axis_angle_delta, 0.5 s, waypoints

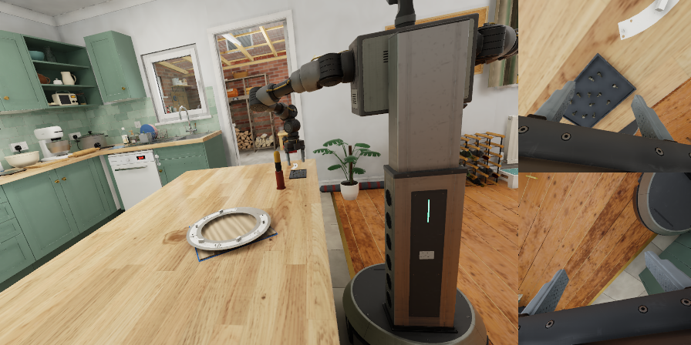R 421 -309 144, 0 0 -100, -76 65 0, 110. L 417 450 65, 0 0 -100, 48 -88 0, 81. Base. Camera -1013 365 440, 94 21 -28, 17 -97 -15

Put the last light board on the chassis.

right position: 0.0 0.0 0.0
left position: 7.5 1.0 -0.3; rotation: 0.01 0.00 1.00 47.5; gripper: 3.6
base: 0.0 0.0 0.0
